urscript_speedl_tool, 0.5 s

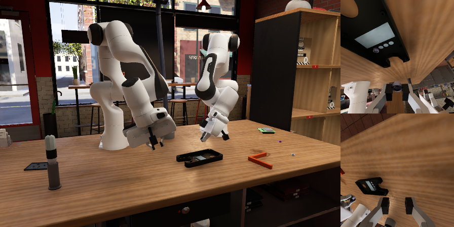R -54 301 899, 34 93 15, -93 36 -13, 26. L 163 330 1083, -54 82 -20, 14 -15 -98, 15. Camera 451, 0 18 98, 100 0 0

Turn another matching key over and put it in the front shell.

speedl(in_tool([0.040, 0.079, -0.015, -0.61, 0.02, -0.65]), a=5) # right
rq_move(171) # right
speedl(in_tool([-0.009, -0.039, 0.045, 0.42, 0.54, 1.28]), a=5) # left
rq_move(224) # left
